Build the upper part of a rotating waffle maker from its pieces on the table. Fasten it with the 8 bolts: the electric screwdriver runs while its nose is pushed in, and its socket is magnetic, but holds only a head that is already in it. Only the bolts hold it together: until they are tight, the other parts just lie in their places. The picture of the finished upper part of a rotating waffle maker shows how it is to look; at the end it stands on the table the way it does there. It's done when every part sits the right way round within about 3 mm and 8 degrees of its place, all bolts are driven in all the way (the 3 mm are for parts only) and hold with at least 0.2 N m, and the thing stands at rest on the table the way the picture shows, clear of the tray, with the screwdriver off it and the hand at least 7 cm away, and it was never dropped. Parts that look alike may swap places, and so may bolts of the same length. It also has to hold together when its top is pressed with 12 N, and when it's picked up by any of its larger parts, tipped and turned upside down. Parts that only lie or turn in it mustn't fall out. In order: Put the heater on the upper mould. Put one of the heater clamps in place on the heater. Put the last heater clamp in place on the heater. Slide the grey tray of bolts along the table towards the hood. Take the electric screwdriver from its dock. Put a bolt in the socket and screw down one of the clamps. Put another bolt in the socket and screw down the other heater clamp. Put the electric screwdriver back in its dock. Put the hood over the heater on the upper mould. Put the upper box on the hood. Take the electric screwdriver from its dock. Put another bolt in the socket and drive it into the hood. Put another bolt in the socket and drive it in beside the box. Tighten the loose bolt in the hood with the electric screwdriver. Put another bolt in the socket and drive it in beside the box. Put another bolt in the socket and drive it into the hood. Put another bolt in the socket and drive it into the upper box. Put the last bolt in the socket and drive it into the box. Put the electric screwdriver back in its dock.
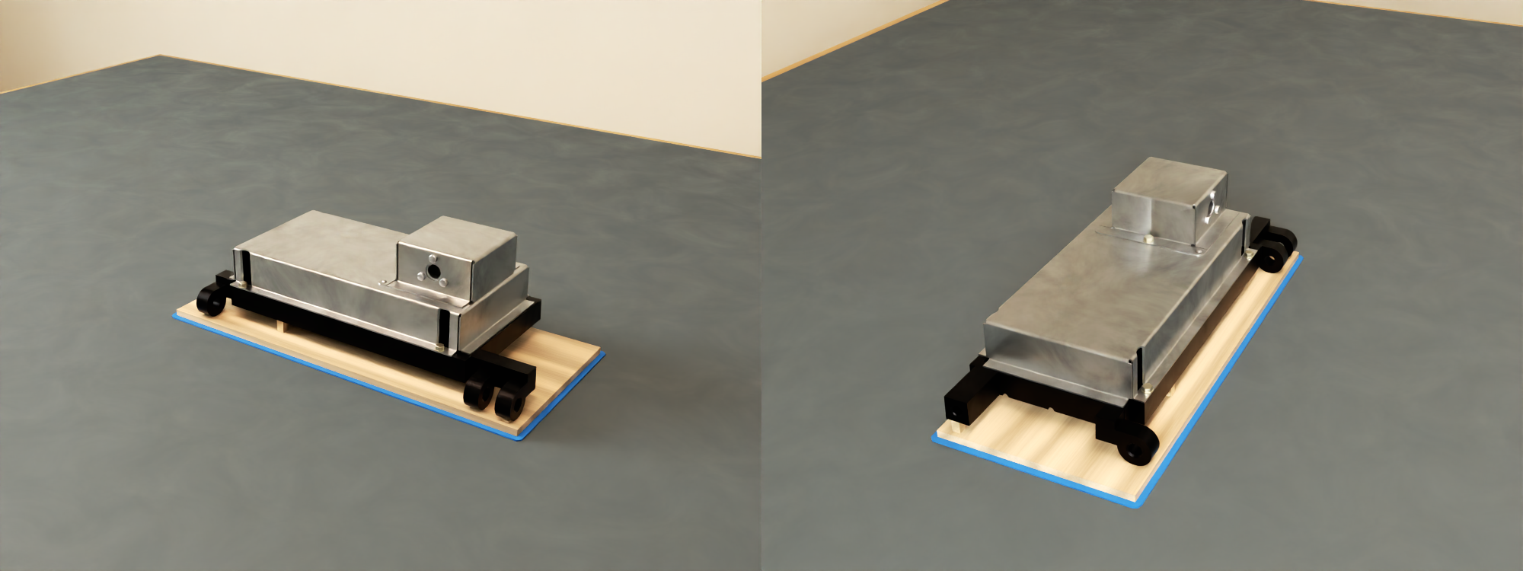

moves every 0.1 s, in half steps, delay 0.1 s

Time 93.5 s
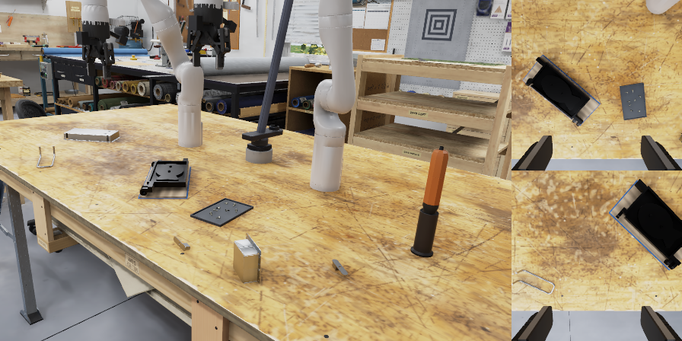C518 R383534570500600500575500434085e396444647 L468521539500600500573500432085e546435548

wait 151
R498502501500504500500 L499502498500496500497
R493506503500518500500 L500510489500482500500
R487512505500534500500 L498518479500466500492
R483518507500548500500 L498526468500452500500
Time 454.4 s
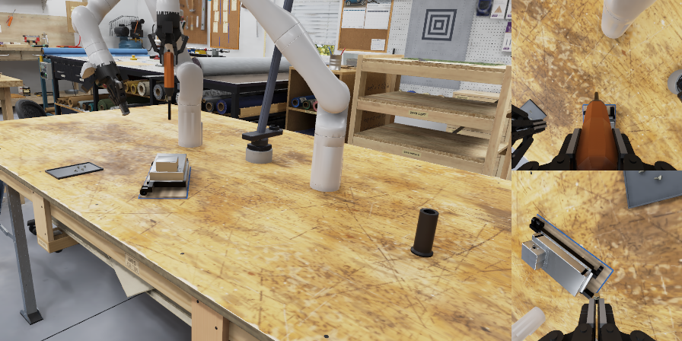C518 R395563591547585475449548571002e396442654 L427524613500600501600500510032e491459569

R512504508471468497500
R510504509471468497500
R510506509471468497500
R512506508468466496500
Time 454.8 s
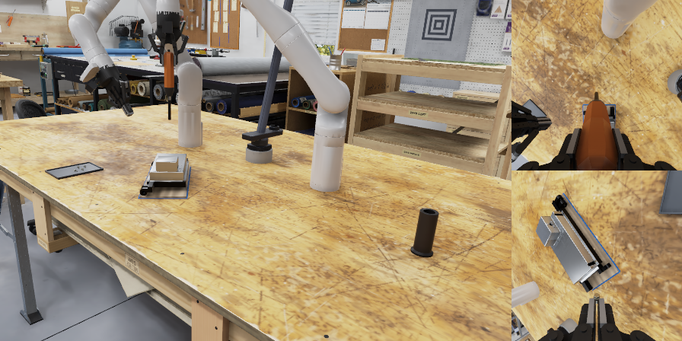C518 R397564593555578471436562545002e389445658 L427524613500600501600500510032e491459569

R513506510464468497500
R511508511464468497500
R510508509463470500500
R510508509461470501500
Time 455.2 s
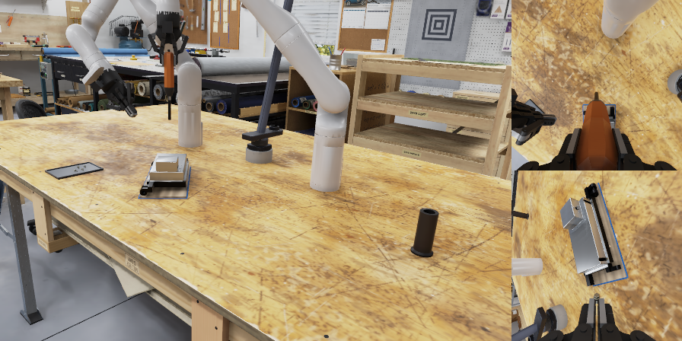C518 R400565595565568466430571507002e377452664 L427524613500600501600500510032e491459569

R513508510459470500500
R513508510459470500500
R513508510457472501500
R514508512455472501500
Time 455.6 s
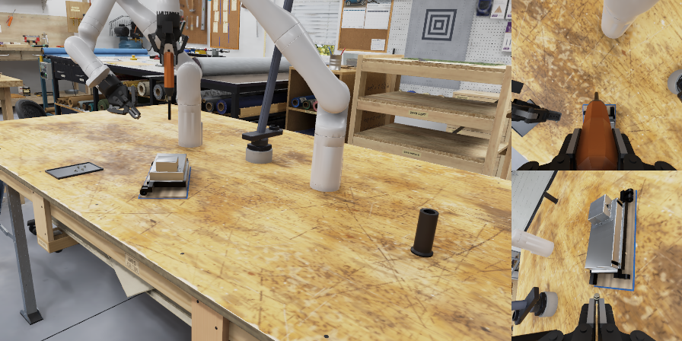C518 R403567597571559463431568475002e368458670 L427524613500600501600500510032e491459569

R514510514452472500500
R516510513451474501500
R515512511450476504500
R516512513448476504500
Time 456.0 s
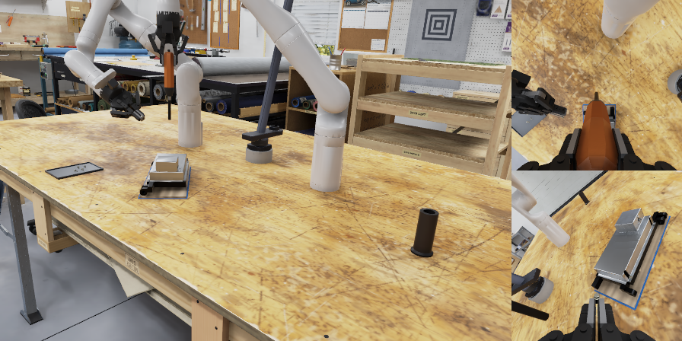C518 R405569600579546459439552440002e356471680 L427524613500600501600500510032e491459569

R518514516445478503500
R521516519443480504500
R527520523446482505500
R539528536458488504500
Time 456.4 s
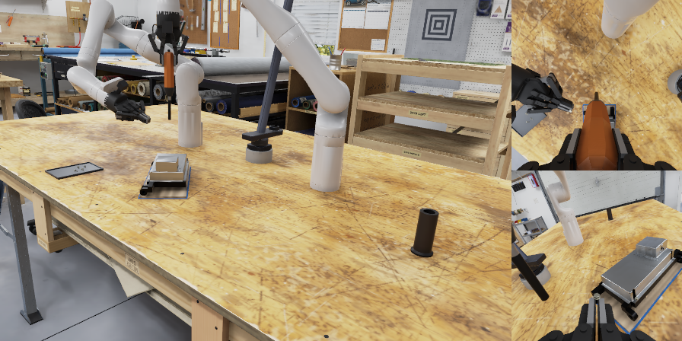C518 R410572604585530456451515414002e344495695 L427524613500600501600500510032e491459569

R547532545473492503500
R545526542
R536520535498498501500
R528518525
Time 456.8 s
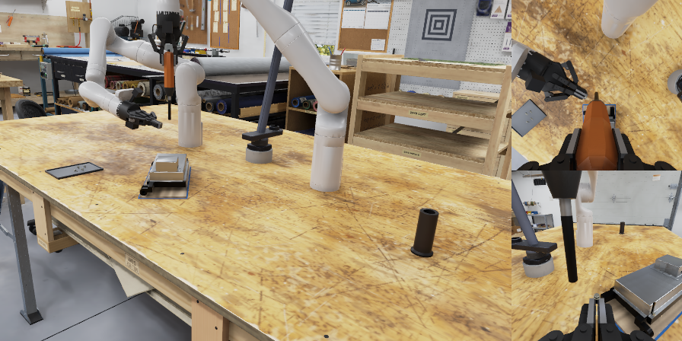C518 R418578612587523456455499411002e343505703 L427524613500600501599500510032e491459569

R520516516
R511508506
R506504500
R506502498
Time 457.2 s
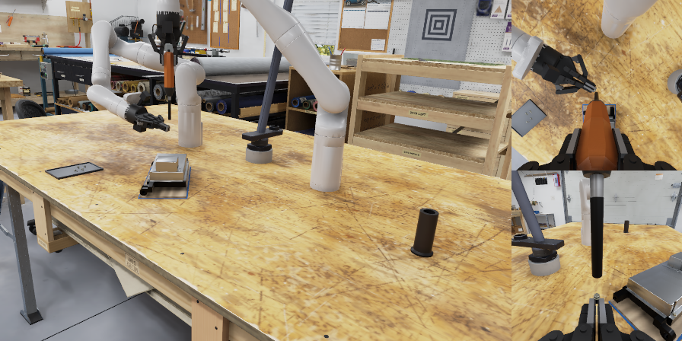C518 R423581615587523456455500411002e343508705 L427524613500600501600500510032e491459569

R506502498
R504502498
R504500498
hold
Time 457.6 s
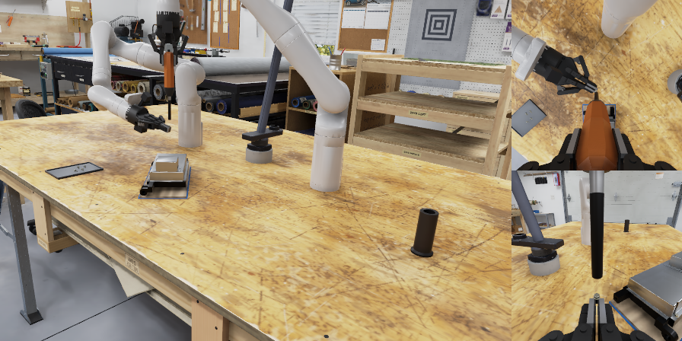C518 R424581615587524456455500411002e342508704 L427524613500600501600500510032e491459569

hold
hold
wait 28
L501500502
L501502502
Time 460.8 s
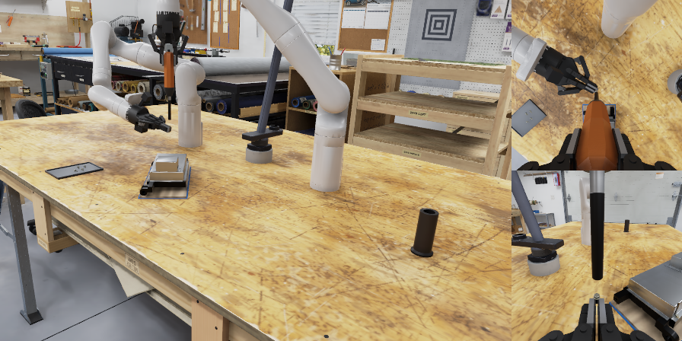C518 R424581615587524456455500411002e342508704 L427524613500600501599500510032e491459569

L501506502
L500508500
L500510500
L500510500
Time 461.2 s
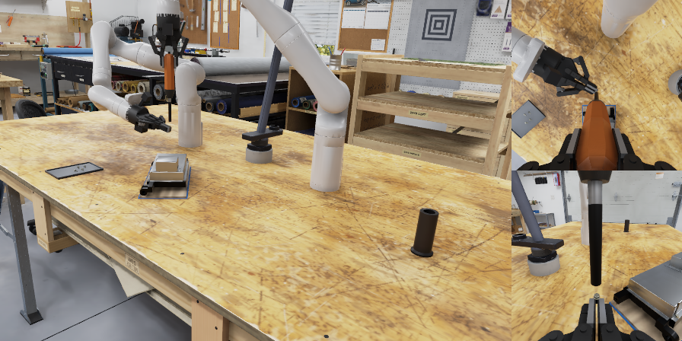C518 R424581615587524456455500411002e342508704 L427526614500600501600500510032e491459569

L500508500
L499506498
L499506498
L500506500
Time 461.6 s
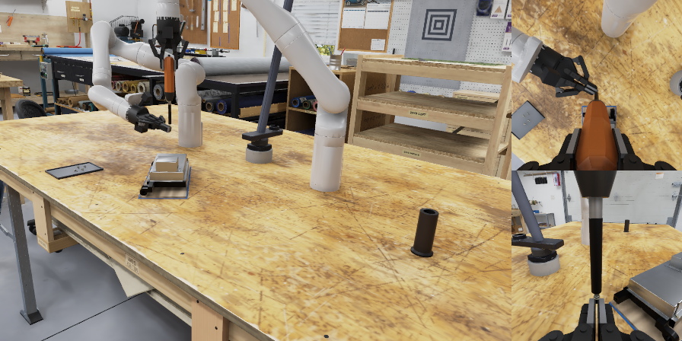C518 R424581615587524456455500411002e342508704 L427528613500600501600500510032e491459568

L500506500
L500506500
L500510500
R500498500497500499500 L500512500
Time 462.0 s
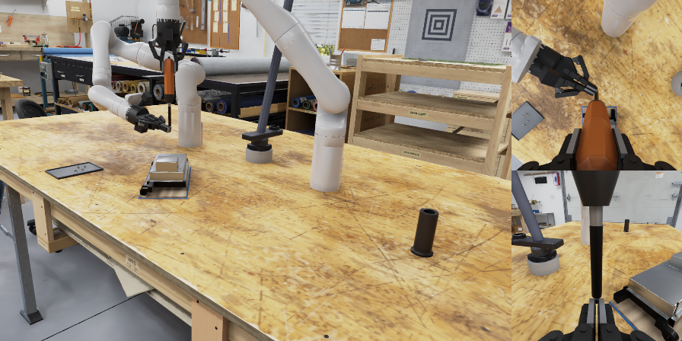C518 R424582615587524456455500411002e342508704 L427530613500600501599500510032e491459568

R502496499496500495500 L500512500
R502496499496500491500 L500510500
R503496501495500487500
R503496501493500488500
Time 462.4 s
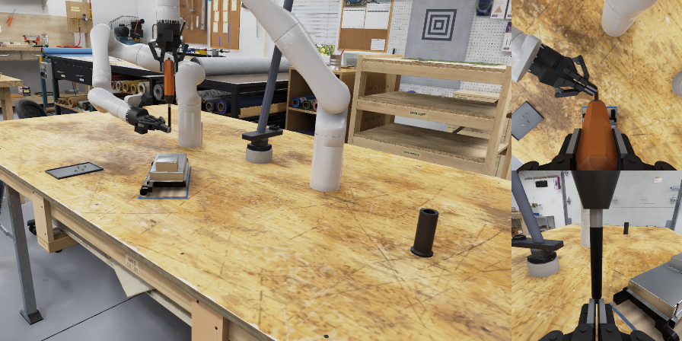C518 R424582615588519456455500411002e341513705 L427531614500600501599500510032e491459567

R504496498493500488500
R504498498495500489500 L498506501
L498500501
L498496501
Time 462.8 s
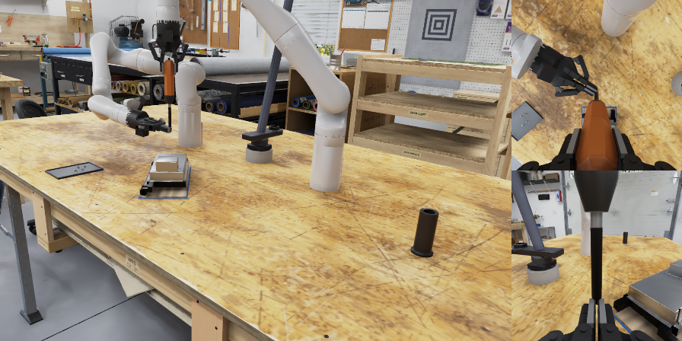C518 R425582615588512455455500411002e340519706 L427531614500600501599500510032e491459568

hold
hold
hold
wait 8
R500500500500500500514
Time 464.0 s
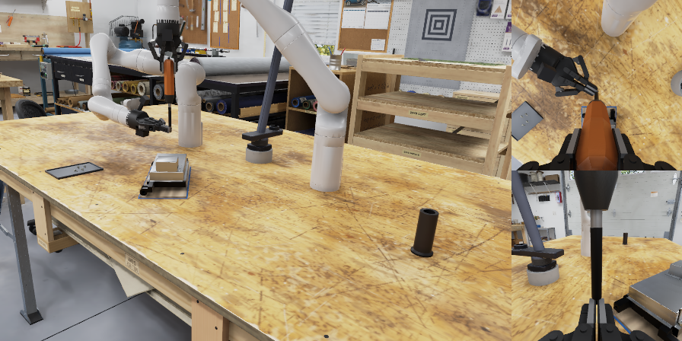C518 R425582615588512455455500411002e340520707 L427530614500600501599500510032e490460568

R500500500500500500509
hold
L499494498
hold
